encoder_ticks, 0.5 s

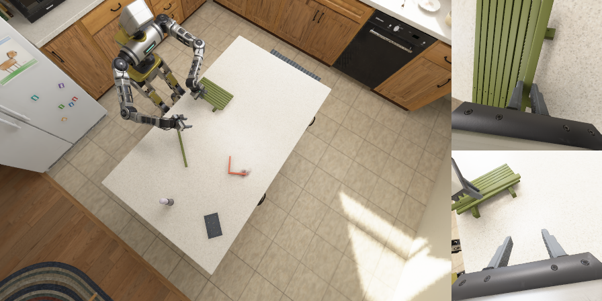R joints 49 45 -34 79 90 -78 -51, 557 -236 130, 27 62 -74, 92 -39 1, 60. L joints 82 5 -92 74 69 -98 64, 495 22 84, 15 28 -95, -7 -95 -29, 17. Torso joints 356. Base. Camera 1067 -610 1364, -13 27 -95, 84 54 4
2606,2558,1656,2945,3067,1165,1469,60,2982,2101,1002,2890,2833,938,2774,17,356,0,0,2048

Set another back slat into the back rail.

2638,2589,1607,2992,2920,1131,1905,60,2950,2041,942,2824,2773,932,2795,0,356,0,0,2048
